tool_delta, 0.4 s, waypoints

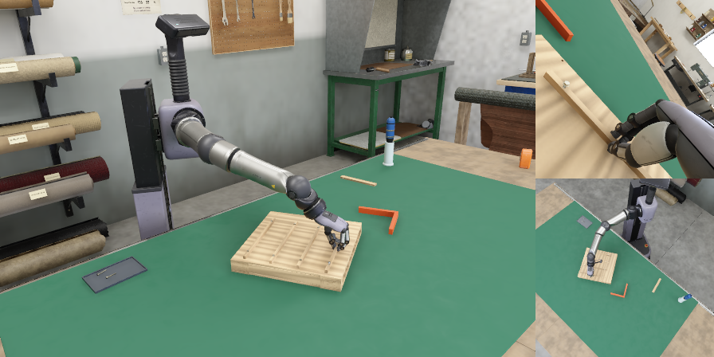R 166 603 1006, 6 100 3, 93 -4 -35, 0, tips 13 31 104, 20 43 106, 6 42 105, -8 34 53. Base. Camera 654, -2 37 93, 100 4 0

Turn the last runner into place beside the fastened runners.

R500500501500500500500t501502499i500499500m500498499r500500499 B500500500
